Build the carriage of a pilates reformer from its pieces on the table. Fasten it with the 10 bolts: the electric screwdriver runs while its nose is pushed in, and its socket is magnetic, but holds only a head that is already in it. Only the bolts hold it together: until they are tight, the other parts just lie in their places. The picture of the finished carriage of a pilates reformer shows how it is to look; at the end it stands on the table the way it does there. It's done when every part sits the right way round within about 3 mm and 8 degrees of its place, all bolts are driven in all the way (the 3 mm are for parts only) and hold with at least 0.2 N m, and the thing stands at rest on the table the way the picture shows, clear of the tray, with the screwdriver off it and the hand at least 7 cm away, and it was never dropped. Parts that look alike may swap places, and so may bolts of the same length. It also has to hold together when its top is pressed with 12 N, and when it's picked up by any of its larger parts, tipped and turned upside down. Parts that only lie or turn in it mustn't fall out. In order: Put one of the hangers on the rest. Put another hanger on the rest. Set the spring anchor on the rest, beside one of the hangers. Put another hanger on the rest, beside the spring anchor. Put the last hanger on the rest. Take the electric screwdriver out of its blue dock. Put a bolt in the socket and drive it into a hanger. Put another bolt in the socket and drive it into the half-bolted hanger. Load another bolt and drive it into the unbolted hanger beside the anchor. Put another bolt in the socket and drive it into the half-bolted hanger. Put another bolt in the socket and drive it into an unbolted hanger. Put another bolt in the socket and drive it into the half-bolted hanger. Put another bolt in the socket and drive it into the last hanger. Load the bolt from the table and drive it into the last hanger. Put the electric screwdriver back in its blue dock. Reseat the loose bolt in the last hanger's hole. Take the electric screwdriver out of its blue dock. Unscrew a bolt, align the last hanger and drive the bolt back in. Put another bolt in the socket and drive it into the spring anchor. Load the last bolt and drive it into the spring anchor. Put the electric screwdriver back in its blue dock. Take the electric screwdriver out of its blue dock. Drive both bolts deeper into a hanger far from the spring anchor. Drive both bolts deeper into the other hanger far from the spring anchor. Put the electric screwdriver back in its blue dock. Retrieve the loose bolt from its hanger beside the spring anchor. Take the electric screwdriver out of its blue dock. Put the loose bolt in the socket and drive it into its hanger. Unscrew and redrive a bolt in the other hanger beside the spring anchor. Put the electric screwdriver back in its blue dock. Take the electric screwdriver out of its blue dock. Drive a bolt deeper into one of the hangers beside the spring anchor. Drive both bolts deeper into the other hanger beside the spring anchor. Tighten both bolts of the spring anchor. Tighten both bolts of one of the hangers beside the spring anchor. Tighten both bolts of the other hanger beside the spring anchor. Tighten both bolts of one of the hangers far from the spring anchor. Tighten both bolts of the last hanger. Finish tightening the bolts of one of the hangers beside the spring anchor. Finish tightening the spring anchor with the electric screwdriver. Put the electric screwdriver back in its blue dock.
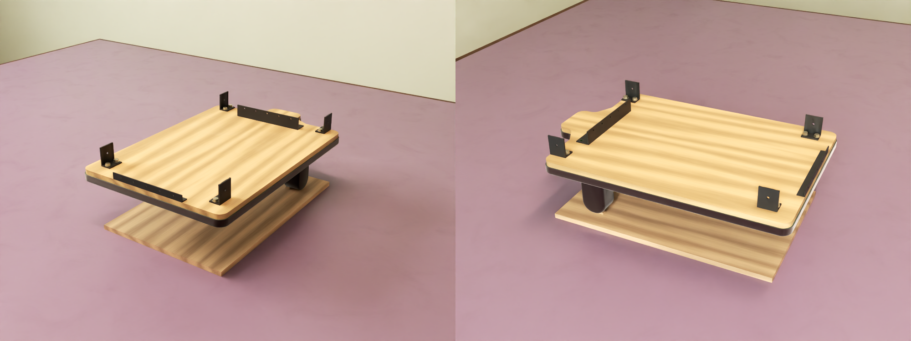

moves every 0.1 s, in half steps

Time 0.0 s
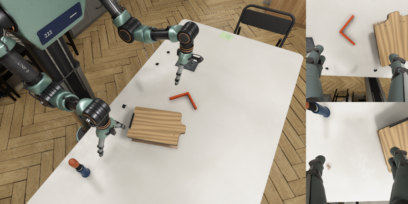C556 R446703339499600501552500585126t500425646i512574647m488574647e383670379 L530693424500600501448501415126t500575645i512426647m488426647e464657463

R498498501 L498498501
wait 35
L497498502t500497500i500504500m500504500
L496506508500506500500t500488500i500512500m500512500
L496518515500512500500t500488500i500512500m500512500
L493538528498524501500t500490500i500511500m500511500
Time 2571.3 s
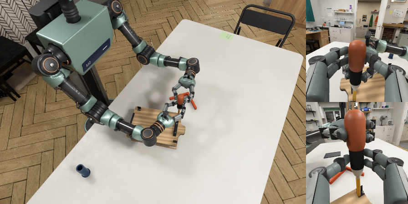C556 R524722393566501575575500434023t500480644i512519646m488519646e416724388 L526710395465500407407498535027t500522645i512478646m488478646e478722489

hold
hold
hold
R497498502 L498500501
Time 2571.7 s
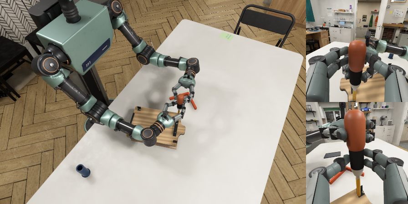C556 R524722393566501575575500434023t500480644i512519646m488519646e416724388 L526710395465500406407498535027t500522645i512478646m488478646e478722489

R497500502 L498504501
R497506502 L498508501i500526489
R498508501 L498512501
R498506501
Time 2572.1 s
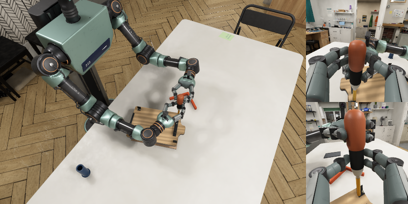C556 R524723393566501575575500434023t500480644i512519646m488519646e416724388 L525710395465500407407499535027t500522645i512478646m488478646e478722489

L498504501
R498496501 L500498500
R498492501 L500494500
R498490501 L500494500
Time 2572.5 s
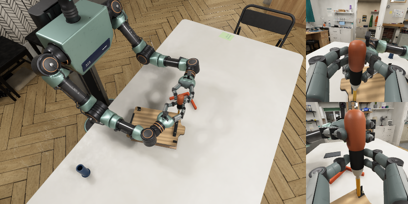C556 R524722393566501575575500434023t500480644i512519646m488519646e416724388 L526710395465500407407499535027t500522645i512478646m488478646e478722489

L498494501
hold
hold
R496494501
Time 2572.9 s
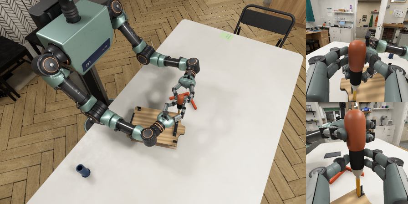C556 R524722393566501575575500434023t500480644i512519646m488519646e416724388 L526710395465500407407498535027t500522645i512478646m488478646e478722489

hold
hold
R497496502 L497500500
R496500501 L497502500
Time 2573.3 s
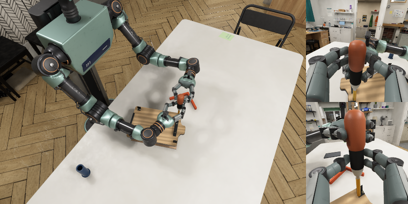C556 R524722393566501575575500434023t500480644i512519646m488519646e416724388 L526710395465500407407498535027t500522645i512478646m488478646e478722489

R496504501 L498506501
R497508502 L498510501
R497508502 L500510500
hold
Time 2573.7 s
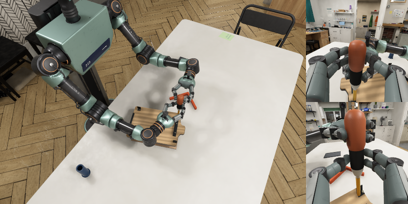C556 R524723393566501575575500434023t500480644i512519646m488519646e416724388 L525711395464500407407499536027t500522645i512478646m488478646e478722489

R498500501 L500502500
R498494501 L498496501
R497490502 L498494501
R497490502 L498494501
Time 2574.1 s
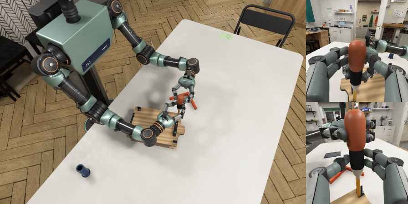C556 R524722393566501575575500434023t500480644i512519646m488519646e416724388 L526710395465500407407499535027t500522645i512478646m488478646e478722489

hold
hold
Li500526490
L497496500
